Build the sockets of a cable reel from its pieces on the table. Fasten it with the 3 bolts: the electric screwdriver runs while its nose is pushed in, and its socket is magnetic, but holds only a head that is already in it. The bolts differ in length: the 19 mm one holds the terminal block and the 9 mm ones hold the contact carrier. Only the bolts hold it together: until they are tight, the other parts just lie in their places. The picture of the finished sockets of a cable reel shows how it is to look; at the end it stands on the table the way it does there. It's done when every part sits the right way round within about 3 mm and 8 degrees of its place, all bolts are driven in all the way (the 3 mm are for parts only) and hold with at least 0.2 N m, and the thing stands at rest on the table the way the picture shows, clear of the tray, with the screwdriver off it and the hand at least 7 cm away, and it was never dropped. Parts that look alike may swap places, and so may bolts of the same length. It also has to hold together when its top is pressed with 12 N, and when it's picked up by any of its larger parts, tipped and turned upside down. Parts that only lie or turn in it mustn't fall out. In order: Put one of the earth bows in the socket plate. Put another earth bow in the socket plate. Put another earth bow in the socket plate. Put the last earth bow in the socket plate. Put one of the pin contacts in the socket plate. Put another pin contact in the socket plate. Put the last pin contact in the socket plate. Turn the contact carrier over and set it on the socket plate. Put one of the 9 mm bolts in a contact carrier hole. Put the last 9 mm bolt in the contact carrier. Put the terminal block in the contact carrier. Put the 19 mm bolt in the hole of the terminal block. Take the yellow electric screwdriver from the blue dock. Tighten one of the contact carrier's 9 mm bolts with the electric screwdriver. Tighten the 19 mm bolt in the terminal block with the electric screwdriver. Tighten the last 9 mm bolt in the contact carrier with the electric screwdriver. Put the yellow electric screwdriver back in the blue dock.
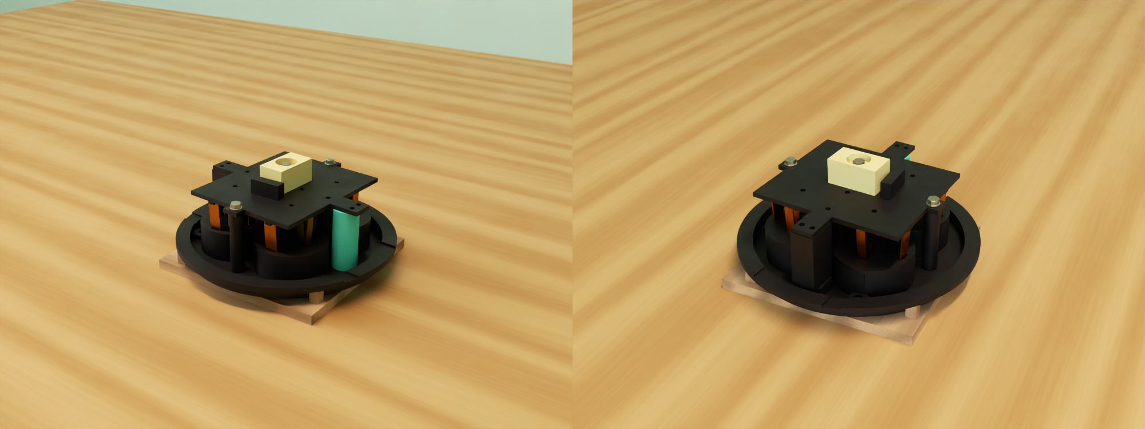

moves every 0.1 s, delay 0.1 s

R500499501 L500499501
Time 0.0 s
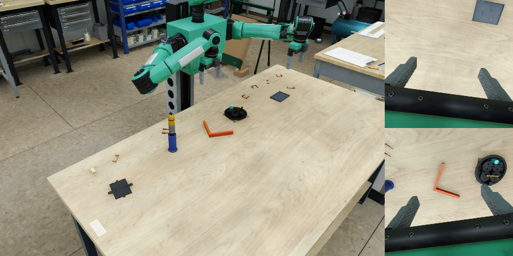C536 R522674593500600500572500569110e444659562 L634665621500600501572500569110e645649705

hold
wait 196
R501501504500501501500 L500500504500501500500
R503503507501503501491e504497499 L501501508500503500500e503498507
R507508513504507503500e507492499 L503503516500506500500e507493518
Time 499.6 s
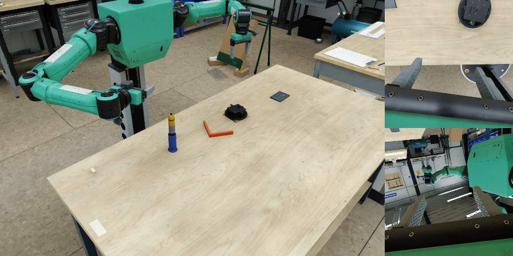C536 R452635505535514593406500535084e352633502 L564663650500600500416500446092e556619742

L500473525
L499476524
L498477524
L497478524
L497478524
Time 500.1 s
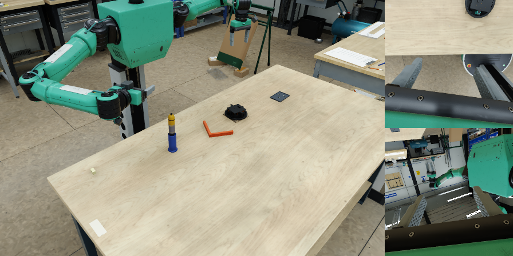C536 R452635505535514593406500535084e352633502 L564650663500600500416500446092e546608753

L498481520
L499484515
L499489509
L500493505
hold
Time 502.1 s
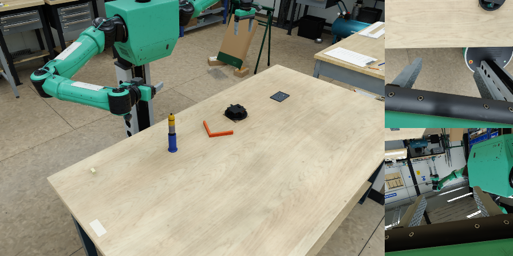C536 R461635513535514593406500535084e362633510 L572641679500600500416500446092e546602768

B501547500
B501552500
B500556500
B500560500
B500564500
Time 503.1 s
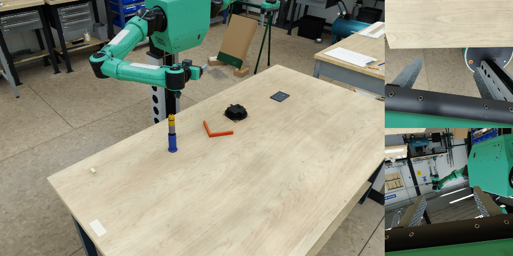C536 R506635556535514593406500535084e406633552 L617641722500600500416500446092e591602810

B501576500
B501575500
B500575501
B500575500
B500574500
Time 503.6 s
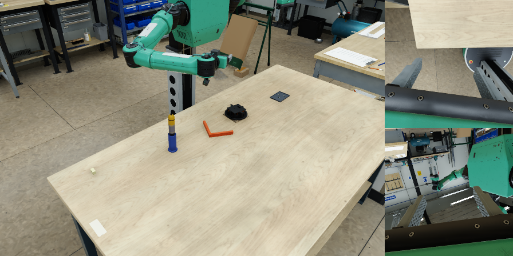C536 R535635583535514593406500535084e436633580 L647641749500600500416500446092e620602838

B500574500
B500571500
B501568500
B501565500
B501562500
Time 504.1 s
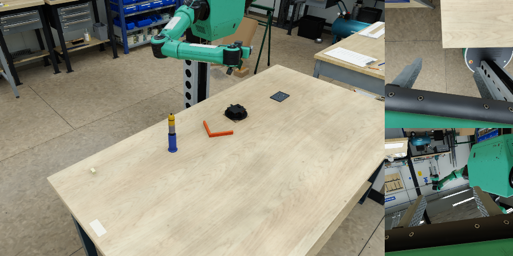C536 R563634610535514593406500535084e464633606 L675641776500600500416500446092e648602864

B500559500
B500554500
B500550500
B500546500
B500541500
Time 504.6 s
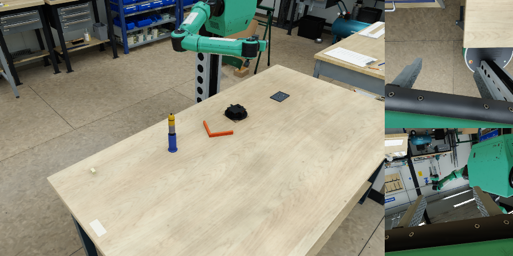C536 R585634631535514593406500535084e486633627 L697641797500600500416499446092e670602885

B501536500
B501530500
B500524500
B500518500
B500512500
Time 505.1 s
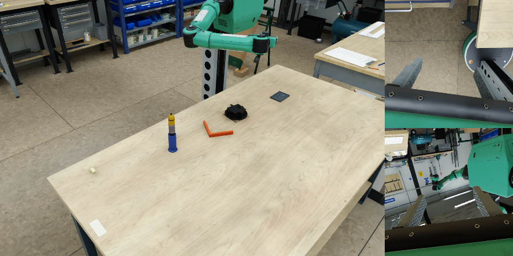C536 R599635643535514593406500535084e499633639 L710642809499600500416499446092e683602897

B500507500
hold
hold
hold
hold
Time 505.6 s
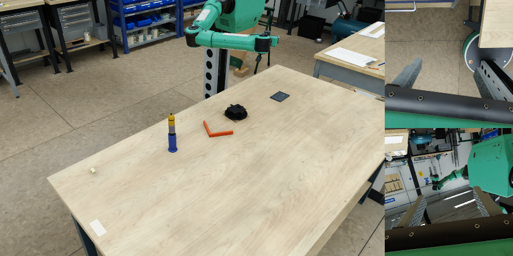C536 R601635645535514593406500535084e501633642 L712641811500600500416500446092e686602899

hold
hold
hold
hold
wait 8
R499501501499499500503
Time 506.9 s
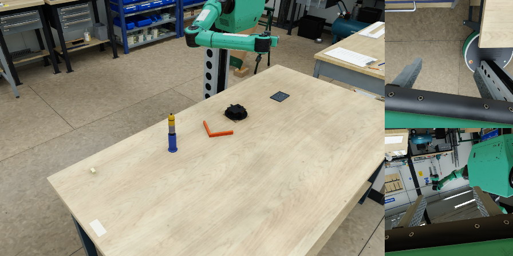C536 R601635645535514593406500535084e501633642 L712641811500600500416500446092e686602899

R499504502497497501500
R500509503494494502495
R501515504491490503500
R502522505487486503487
R503527506482482503500
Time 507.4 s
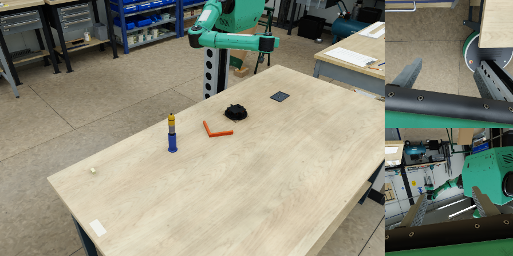C536 R601640646524525594403500524073e506633640 L712641811500600500416500446092e686602899

R503530506480480502495
R503531505479479501500
R503530504479479500494e527493494
R504529503479479498500e523482494
R504529502479480496494e520475494
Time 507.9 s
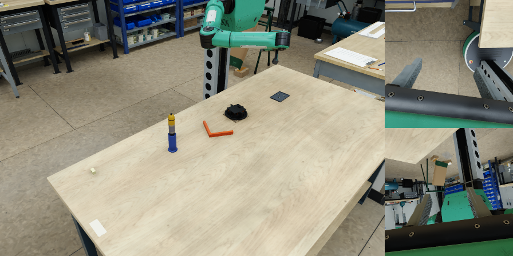C536 R603656648490558581401501487062e520633637 L712641811500600500416500446092e686602899

R505530501480480495500e517473495
R506530500480479493495e516479496
R507529500481479491500 Le502501498
R508528501482480490494
R508528502482480489500
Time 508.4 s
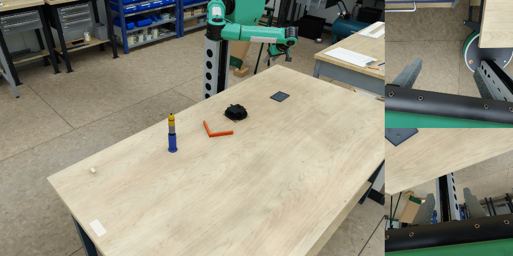C536 R607672648474584548413501451045e529622635 L713641811500600500416500446092e686603899

R508529503483480488494
R510528503484480486500
R512528503486479485495
R512527503487479484500
R512526504488480483496
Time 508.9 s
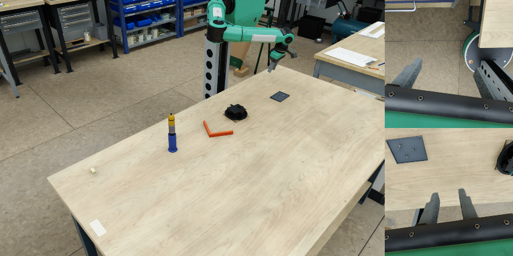C536 R613687650484598513438500421034e529625635 L712641811500600500416500446092e686602899

R513526504489480482500
R514525504491480481495
R514525505493480480500
R514526507494479480500
R515526509495480480500
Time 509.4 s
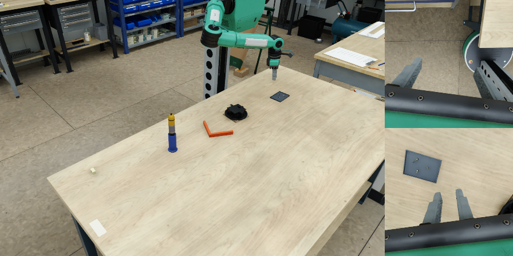C536 R621701652517598495472500404025e523631636 L712641811500600500416500446092e686602899

R516527510497480479500
R516527509499480479500e484514507
R515528510500479479503 Le503501499
R515528511501479479500
R513526512503481480495
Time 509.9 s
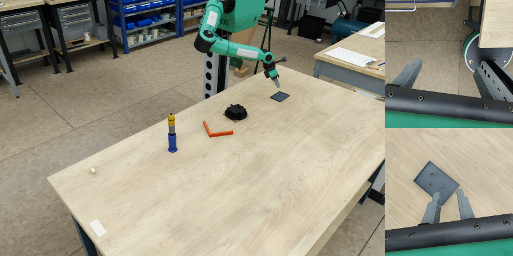C536 R630716658552586505511500401028e515639639 L712641811500600500416500446092e686601900

R511522511505484483500
R509520509505486485500
R509518507504486486500e503523506
R508516507504487487500
R506512506504489489500
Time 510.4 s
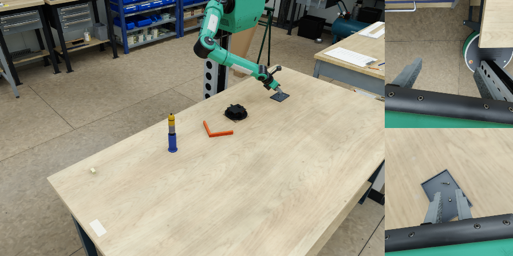C536 R636727663569567528539500408023e515648642 L712641811500600500416500446092e686602899

R504508505503492492500
R501504503502496496500
R500501501
hold
hold
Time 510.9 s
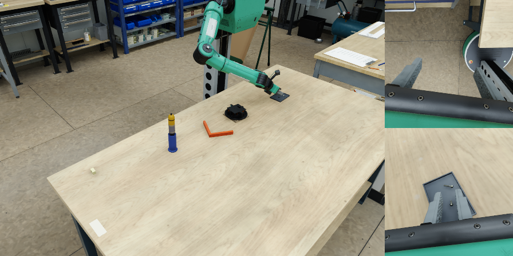C536 R638731664571559538547500412023e514659646 L712641811500600500416500446092e686603899

hold
hold
hold
hold
hold
R499499501500500499500
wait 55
R499500500500500500503
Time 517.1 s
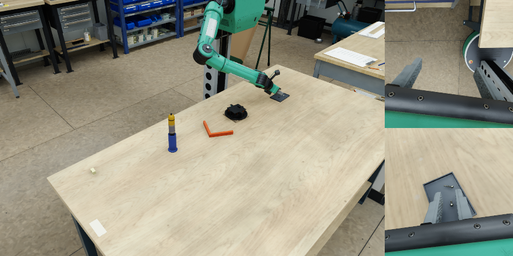C536 R638731665572559538547499412023e514659647 L712641811500600500416500446092e686603899

R499500500500499500500
R499501500500499500494
R499502500501499500500
R498504500501498500500
R498505500501498500500
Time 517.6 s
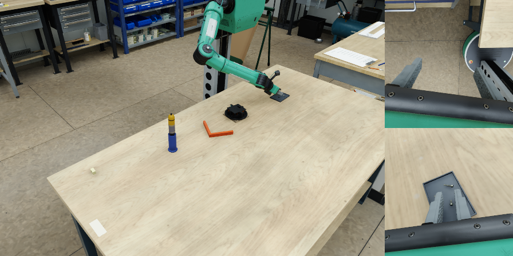C536 R638731664571559539548500412020e514660647 L712641811500600500416500446092e686603899

R498505500501498500497
R499504499501498500500
R499504499500498500500
R498504500500498500500
R498504501
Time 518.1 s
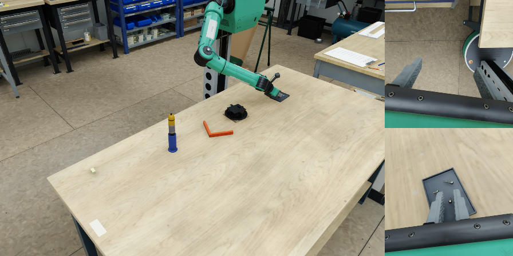C536 R637734664569558543552501414017e515663648 L712641811500600500416500446092e686603899

R498503501
R499502501500500500503
R499502501
R499502501500500500496
R499502500
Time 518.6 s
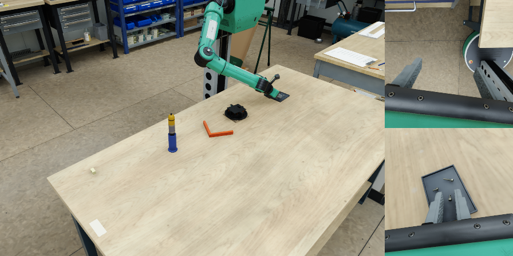C536 R637736664569558543552502415020e515664649 L712641811500600500416500446092e686603899

hold
R500501500500500500506
R500501500
R499502500500500500515
R499499500
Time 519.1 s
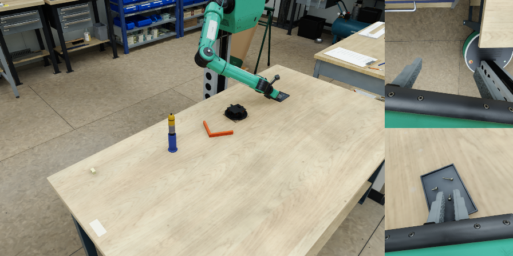C536 R637737664569558544552502415016e516664649 L712641811500600500416500446092e686603899

hold
R500499499500500500484
R499500500
hold
hold
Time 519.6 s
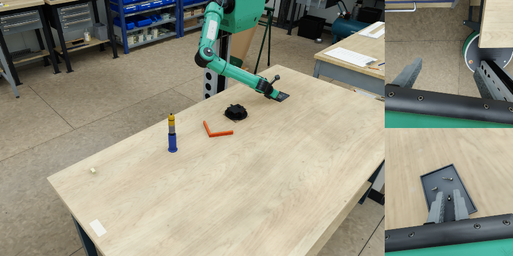C536 R637737664569558544553502415016e516664649 L712641811500600500416500446092e686603899

hold
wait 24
R499499500500500500493
hold
hold
hold
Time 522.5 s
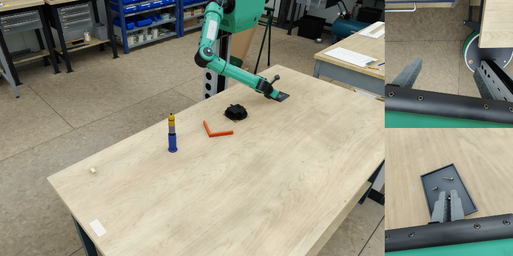C536 R637737664569558544553502415007e516664649 L712641811500600500416500446092e686603899

R499499501500500500493
hold
hold
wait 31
R499498500
R499495500
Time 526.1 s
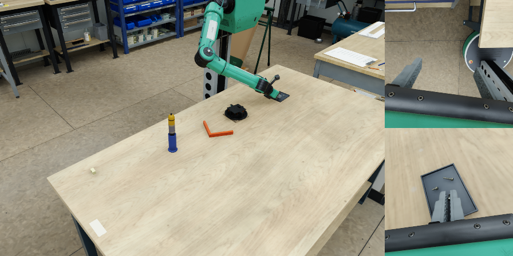C536 R637737664569558544553502415006e516664649 L712641811500600500416500446092e686603899

R497490500499500501500
R495484499498501502500
R491478496496502506500
R485473491494504511500
R479469488491505516500
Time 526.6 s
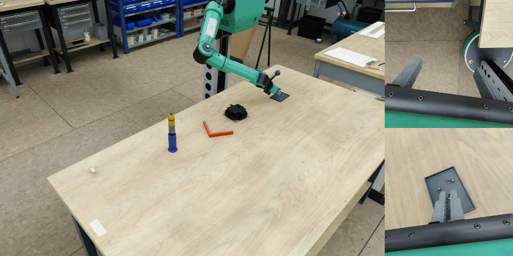C536 R634730663566564539550501414006e514658646 L712641811500600500416500446092e686603899

R472466486490507520500
R467467483489509524500
R462471479488509526500
R458478477489509526500
R454485477490509526500
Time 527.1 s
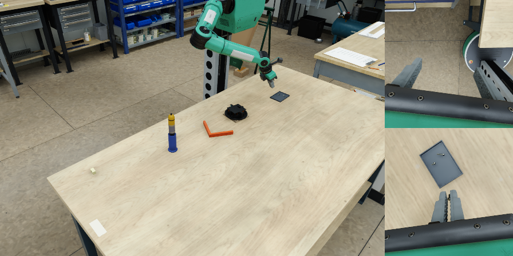C536 R618713654539591516537501407006e509634639 L712641811500600500416500446092e686603899

R451492477491509527500
R451499477493509527500
R452503478494509525500e505491498
R455505480495508523500
R458508482496506521500
